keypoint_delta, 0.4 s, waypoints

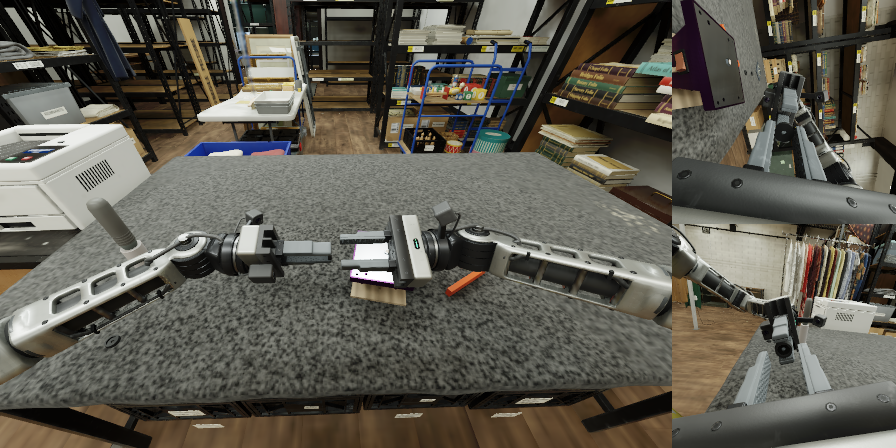R 19 275 261, -100 0 -3, -3 -34 94, 34. L -20 276 260, 100 1 3, 2 -94 -35, 23. Base. Camera 456, 0 64 77, 100 0 0

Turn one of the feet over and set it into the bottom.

R480502500 L501500500499518509500477493 B500500500
